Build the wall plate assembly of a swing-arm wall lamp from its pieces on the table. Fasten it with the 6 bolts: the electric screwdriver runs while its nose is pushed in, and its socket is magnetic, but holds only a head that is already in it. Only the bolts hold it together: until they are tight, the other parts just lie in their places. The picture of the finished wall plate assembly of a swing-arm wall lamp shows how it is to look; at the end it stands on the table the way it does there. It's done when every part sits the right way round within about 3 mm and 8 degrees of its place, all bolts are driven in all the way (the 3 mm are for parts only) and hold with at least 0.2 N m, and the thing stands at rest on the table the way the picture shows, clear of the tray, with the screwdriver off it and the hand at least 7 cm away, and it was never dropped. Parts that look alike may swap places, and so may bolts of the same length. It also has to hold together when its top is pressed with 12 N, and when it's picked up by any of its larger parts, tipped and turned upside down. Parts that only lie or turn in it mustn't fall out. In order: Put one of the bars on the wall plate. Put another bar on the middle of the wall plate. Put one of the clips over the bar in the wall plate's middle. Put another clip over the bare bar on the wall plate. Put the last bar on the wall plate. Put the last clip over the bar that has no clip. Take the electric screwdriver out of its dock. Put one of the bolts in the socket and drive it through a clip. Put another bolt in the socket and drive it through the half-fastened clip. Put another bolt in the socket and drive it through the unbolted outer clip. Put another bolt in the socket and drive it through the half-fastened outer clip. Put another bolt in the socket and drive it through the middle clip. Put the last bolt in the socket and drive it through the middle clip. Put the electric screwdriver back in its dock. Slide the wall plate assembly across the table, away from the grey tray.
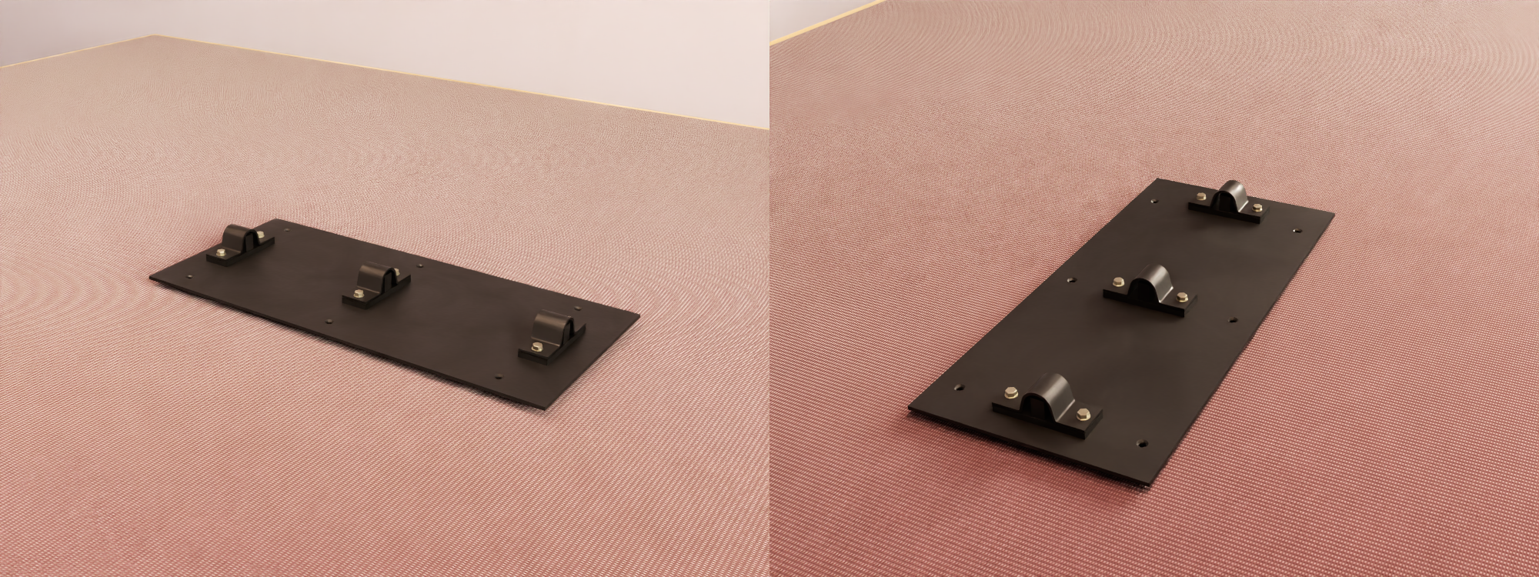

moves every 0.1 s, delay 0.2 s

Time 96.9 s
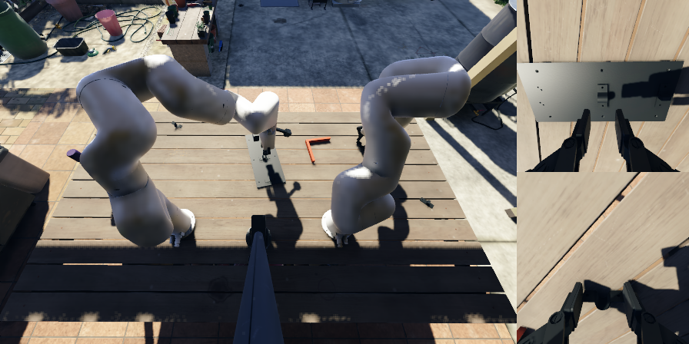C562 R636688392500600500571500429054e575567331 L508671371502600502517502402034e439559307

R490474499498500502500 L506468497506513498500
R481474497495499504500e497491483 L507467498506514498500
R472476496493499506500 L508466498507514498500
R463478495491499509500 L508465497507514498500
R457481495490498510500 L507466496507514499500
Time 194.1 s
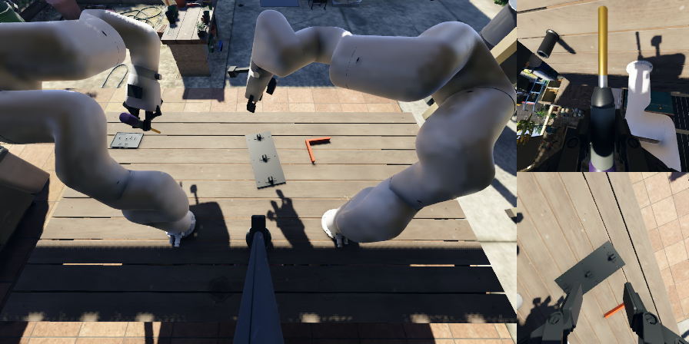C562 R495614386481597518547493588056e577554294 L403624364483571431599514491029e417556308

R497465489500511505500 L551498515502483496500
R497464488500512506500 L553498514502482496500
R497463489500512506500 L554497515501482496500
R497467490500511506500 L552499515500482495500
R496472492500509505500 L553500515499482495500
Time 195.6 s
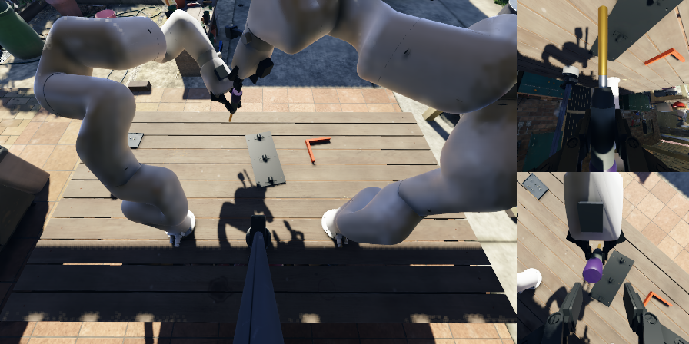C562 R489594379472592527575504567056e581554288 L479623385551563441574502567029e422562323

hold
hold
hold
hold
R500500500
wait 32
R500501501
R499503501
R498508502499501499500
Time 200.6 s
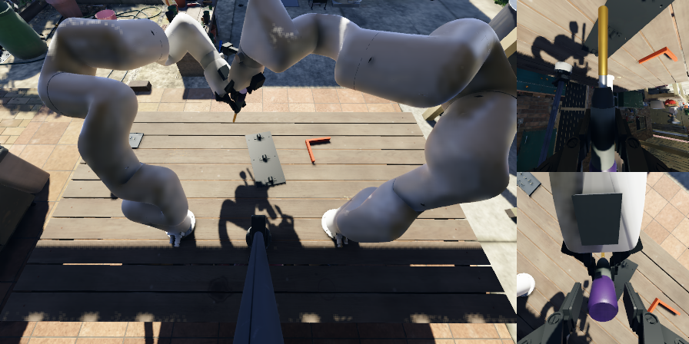C562 R484608384473593525575504566052e577554293 L481623386553562442573502569029e422562324

R500500500500500500461
hold
hold
hold
hold
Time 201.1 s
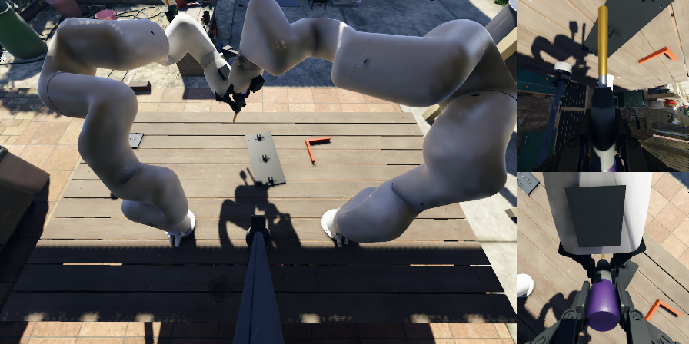C562 R484609384473593525575504566034e577554294 L481623386553561442573502569029e422562324

hold
hold
hold
hold
L500500500500500500518
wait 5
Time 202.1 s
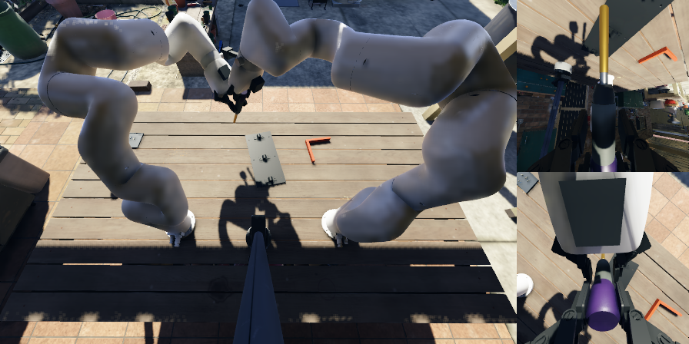C562 R484609384473593525575504566034e577554294 L481623386553562442573502569047e422562324

hold
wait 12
L499499500
L498498501
L495495505
L492491509
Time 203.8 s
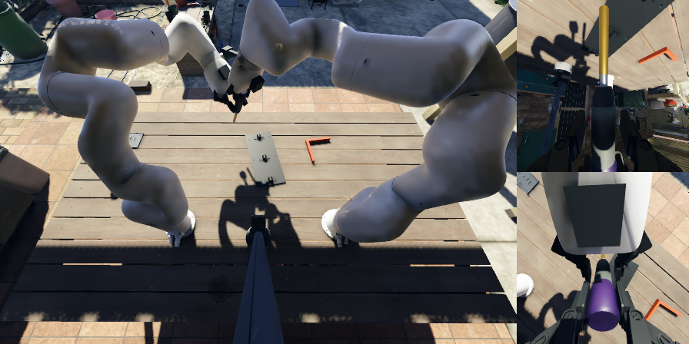C562 R484609384473593525575504566034e577554294 L481623386553561442573502569047e422562324

L487487513
L484486515500500500463
L478489515501500501500
L473494511502500502500
L466501507504500504500
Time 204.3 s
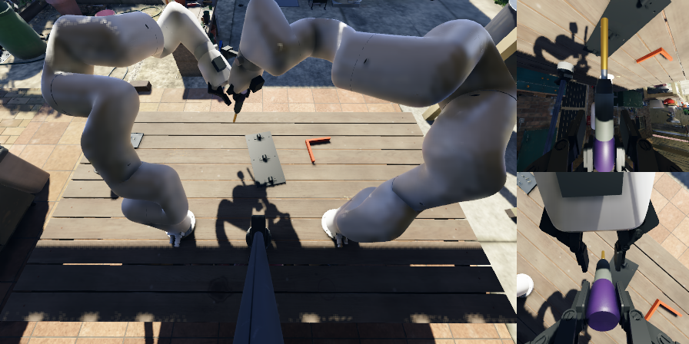C562 R484609384473593525575504566034e577554294 L474617393553562442572502569045e421564328

L461508504505500505500
L454514501506500505500
L451516499506500506500
L449518499507500507500
L451519499507501507500
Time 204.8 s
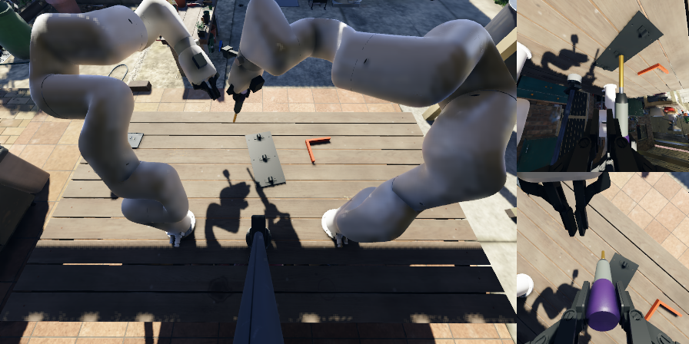C562 R484609384473593525575504566034e577554294 L450622395547572449572502570010e417562324

L450519499507500507500
L452519498507500506500
L451518499507500506500
L452519498507500507500
L451518498507500507500
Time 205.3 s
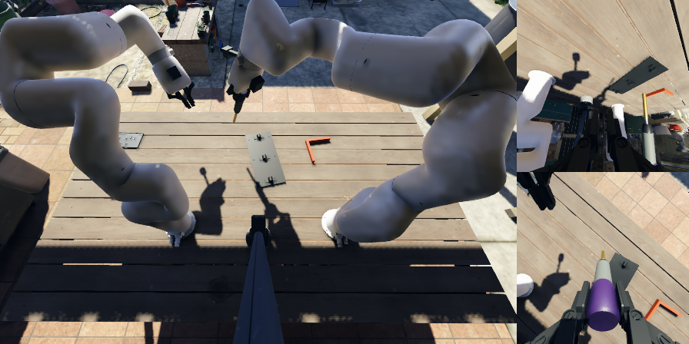C562 R484609384473593525575504566034e577554294 L425631395539582458572501570010e414559319

L450517497507500507500
L452518497507500507500
L451518498508500507500
L451520497507500507500
L452518498507500507500
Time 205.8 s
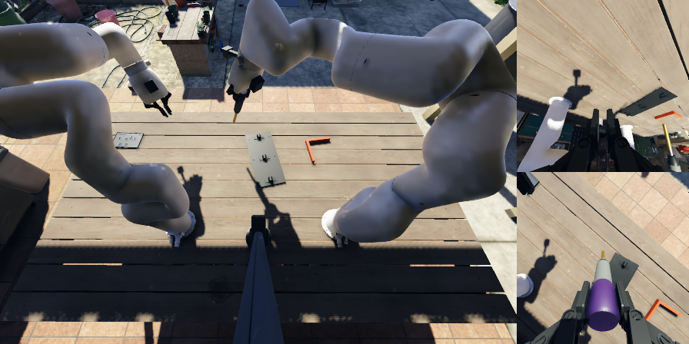C562 R484609384473593525575504566034e577554294 L398641393529591470572501570010e411558315

L452518499507500507500
L453517499507500506500
L452518498507500507500
L451518498507500507500
L450519499507500507500
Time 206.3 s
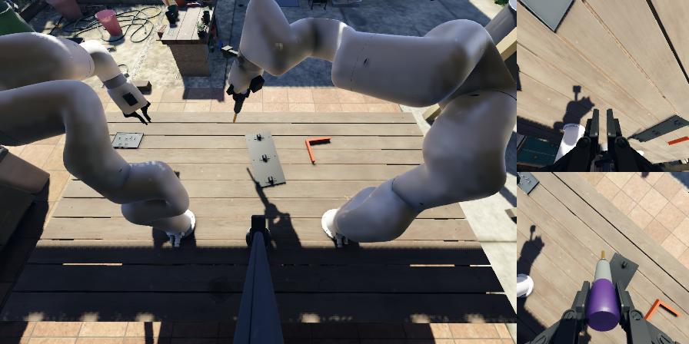C562 R484609384473593525575504566034e577554294 L368652392516597483572500570010e408558314

L452518501508500507500
L451520501508500507500
L452522500507500506500
L460522499506500505500
L469520500505500505500
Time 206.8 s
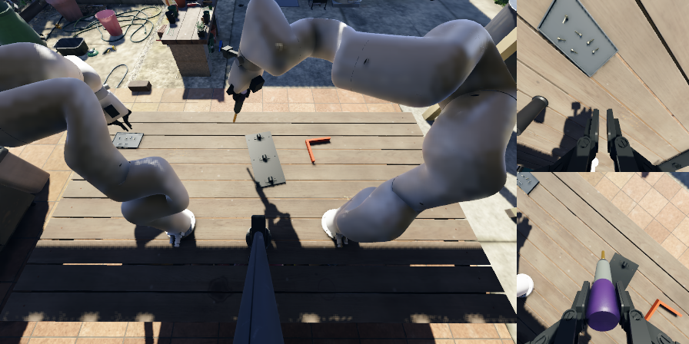C562 R484609384473593525575504566034e577554294 L344662392506600494572500569010e402561319

L481519501504500503500
L491516500
L497510501501500501500
L499505501
hold
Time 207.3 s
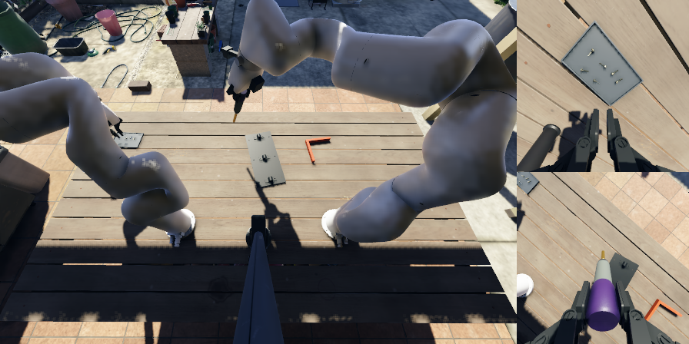C562 R484609384473593525575504566034e577554294 L332671391501600500572500569010e398564323

hold
hold
hold
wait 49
L499500501500502500500
L496501503500505500500
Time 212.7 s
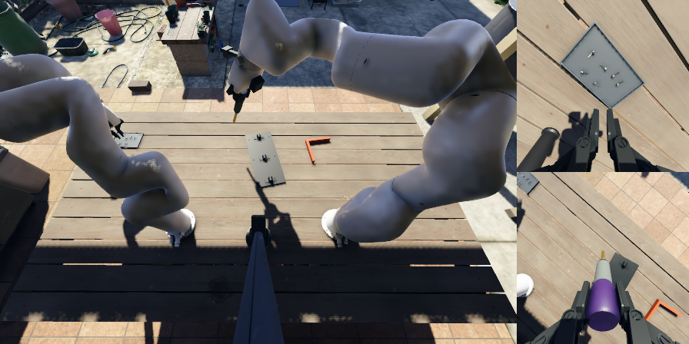C562 R484609384473593525575504566034e577554294 L331672391500600500572500569010e398564324

L492503504499510500500
L487504505498516500500
L483504506498521500500
L480505507498524499500
L479506508498526499500
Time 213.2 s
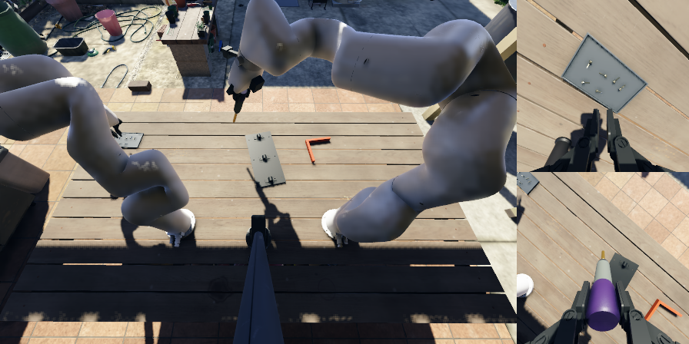C562 R484609384473593525575504566034e577554294 L326674394500600498586501550010e395567327

L479507509498525499500
L481509509498524499500
L484513506498519499500
L488516505499514499500
L493517504500508500500
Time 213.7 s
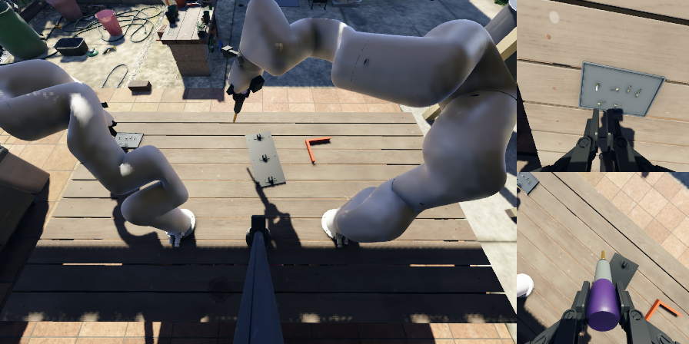C562 R484609384473593525575504566034e577554294 L316678398500600494600500508010e386576334

L497515502500504500500
L499510501
L499505499
L501503500
hold
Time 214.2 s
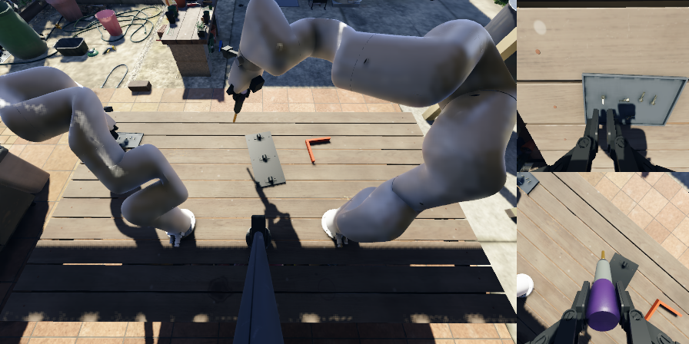C562 R484609384473593525575504566034e577554294 L314685399500600493600500499010e383580336

hold
hold
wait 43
L499501500
L499503500
L499507499
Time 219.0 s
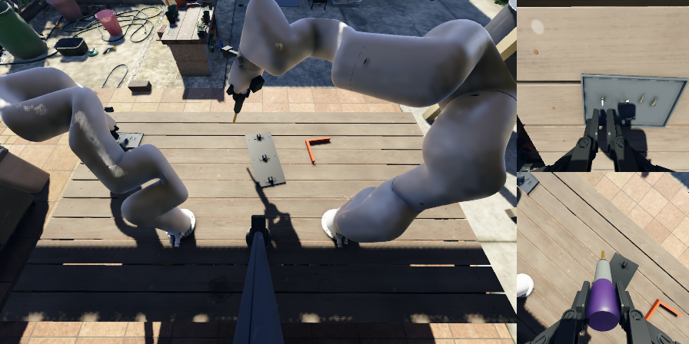C562 R484609384473593525575504566034e577554294 L314686399500600493600500499010e383580336

L500510499
L500510499
L501507501
L500504501
L500503501
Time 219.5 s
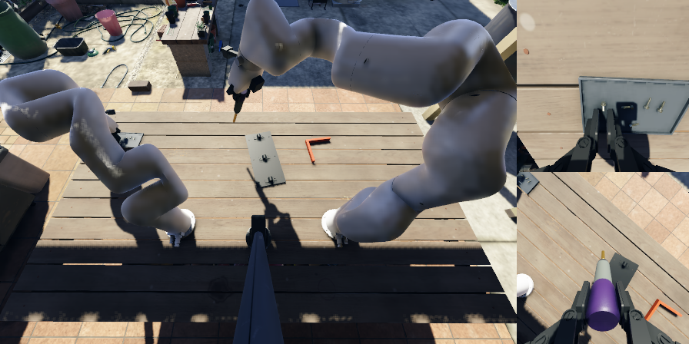C562 R484609384473593525575504566034e577554294 L313690399500600493600500500010e382582337

hold
L500501500
L500501500
L501502500500500500490
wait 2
L500501499
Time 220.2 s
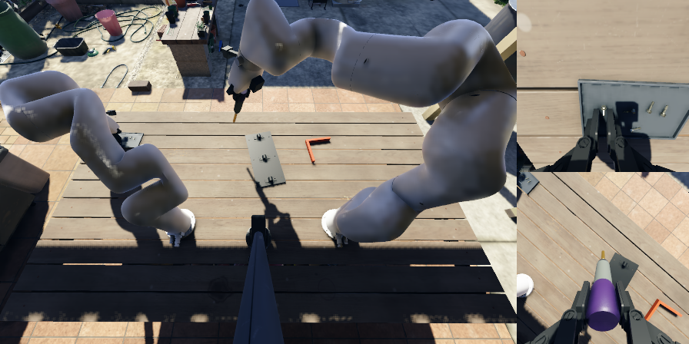C562 R484609384473593525575504566034e577554294 L313691399500600494600500500008e382582337

L500498499
hold
L499501500
hold
hold
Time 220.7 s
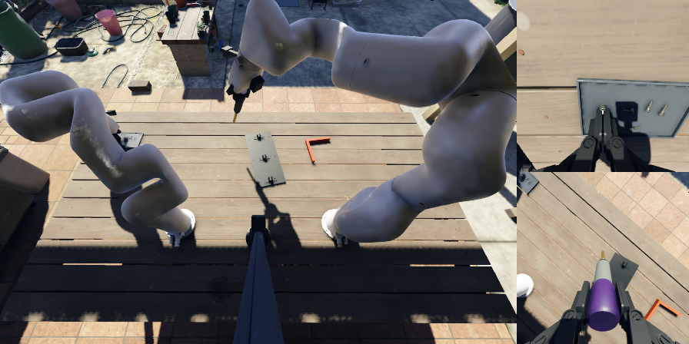C562 R484609384473593525575504566034e577554294 L314691399500600493600500500002e382582337

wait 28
L500500500
R501500500499501501500 L500499500
R503501500497504501500 L500493500
R506502501495506502500 L500486501
R509503501492509503500 L502479502500501500500
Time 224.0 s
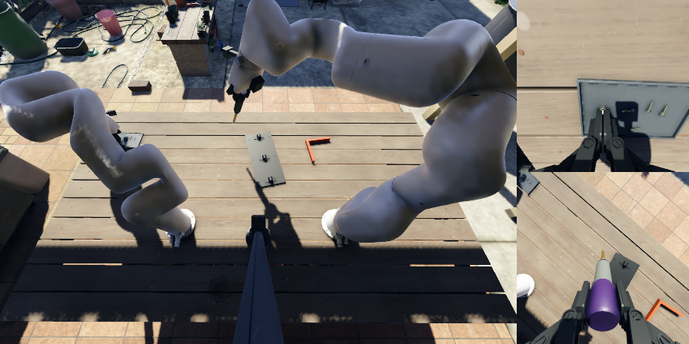C562 R485609384473593524577505564034e577554294 L314690399500600493600500500002e382581337

R513505502490512503500 L507478500499502498500
R512507502489513502500 L517479500499506496500
R510508502490512502500 L528483501499511494500
R507511502493509501500 L540490500498515491500
R504512503496505501500 L547496498498517488500
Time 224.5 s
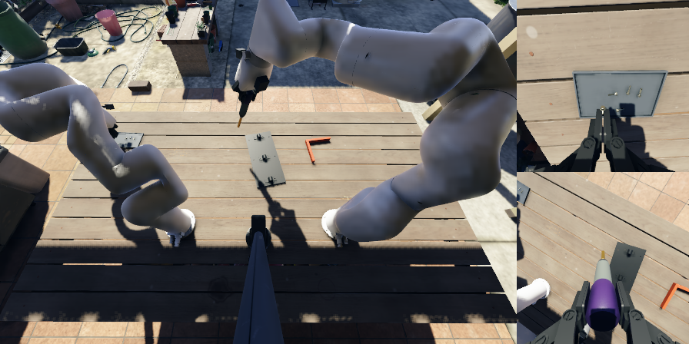C562 R490613384473595512588519544034e576554295 L321679399505600492599495490002e386576333

R499513501 L553499498499519486500
R498510502499501500500 L555499499500520486500
R498506501 L557499499501521486500
R498502500 L555499499502520486500
R499499499 L556499499503519485500
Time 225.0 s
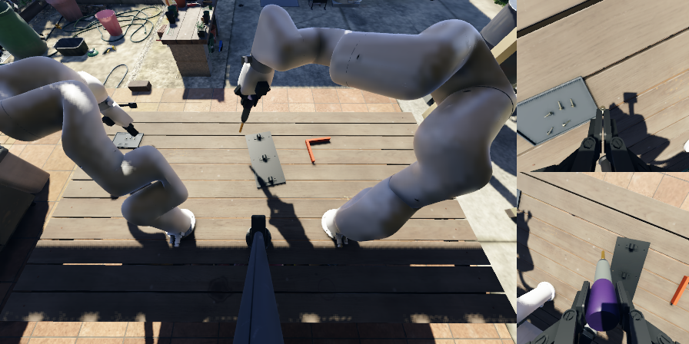C562 R490619386473596509590521539034e575554297 L350678399524596486585472455002e390570329

L557498499504519485500
L557499498504519485500
L556499499505519485500
L556499499506518484500
L555499500507517484500
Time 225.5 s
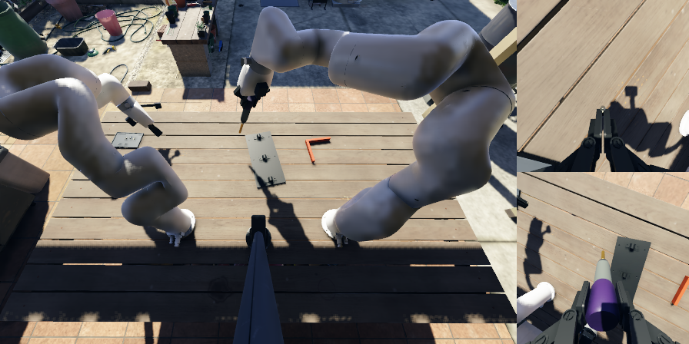C562 R490619385473596510590521539034e575554297 L384677398545587480549457424002e394568327

L554499499507517484500
L555499499508517484500
L556499498509516483500
L554499498510515484500
L554500498510514483500
